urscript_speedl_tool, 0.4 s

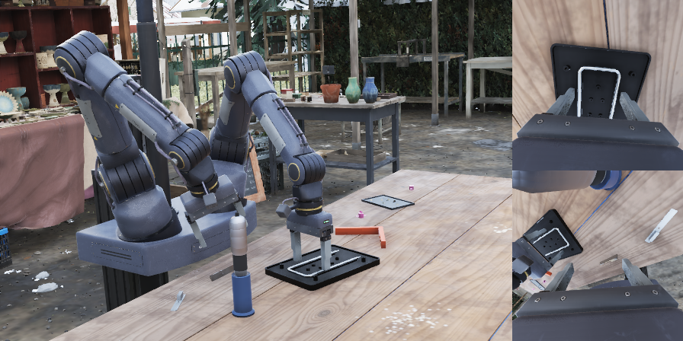R -99 440 1429, 23 91 35, -91 33 -24, 92. L 101 551 1516, 1 100 1, -64 0 76, 86. Base. Camera 583, -1 21 98, 100 6 0

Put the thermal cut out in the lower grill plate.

speedl(in_tool([0.000, 0.000, 0.000, 0.00, 0.00, 0.00]), a=5) # right
rq_move(43) # right
speedl(in_tool([-0.020, 0.010, -0.051, -0.01, 0.00, 0.02]), a=5) # left
rq_move(57) # left
set_base([0.000, 0.000, 0.000])
